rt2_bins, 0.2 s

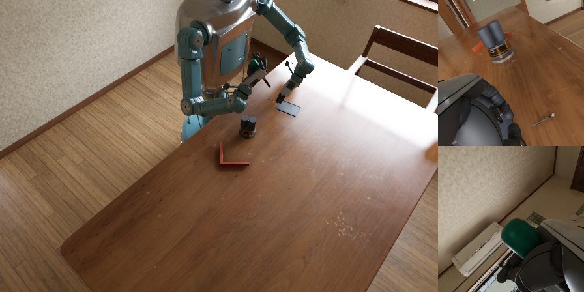R 390 -167 1179, -58 67 47, 81 40 44, 0, tips 10 52 118, 20 35 117, 6 40 75. L 426 41 785, -29 -6 -96, -19 98 0, 3, tips 18 -34 106, 18 -60 108, 6 -43 74. Base. Camera 1017 -1137 2031, -40 47 -79, 76 65 1

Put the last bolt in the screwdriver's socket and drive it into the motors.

0 128 128 128 128 128 128 255 128 128 128 128 128 128 128 128 128 121 127 125 129 128 126 254 128 126 128 128 129 127 128 128 127 128 128 128
